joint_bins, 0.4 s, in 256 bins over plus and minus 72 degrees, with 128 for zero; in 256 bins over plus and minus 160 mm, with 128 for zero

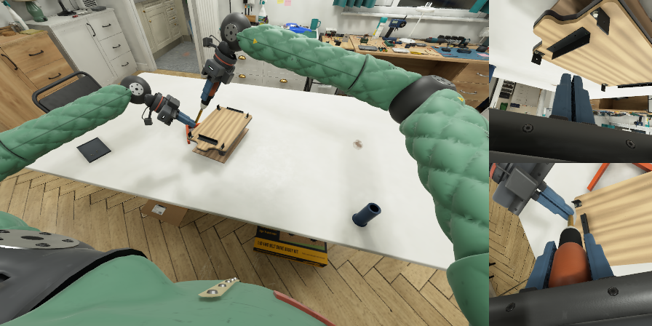R joints 87 10 -79 94 -80 73 8, 673 290 284, -17 48 -86, 94 -19 -29, 34. L joints 20 74 -20 120 105 -61 140, 645 365 170, 25 -67 -70, 94 34 1, 2. Torso joints 609. Camera 138 25 604, 63 15 -76, 24 -97 0

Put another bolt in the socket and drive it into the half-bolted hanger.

128 128 128 128 129 128 128 0 128 128 128 128 128 128 128 0 128
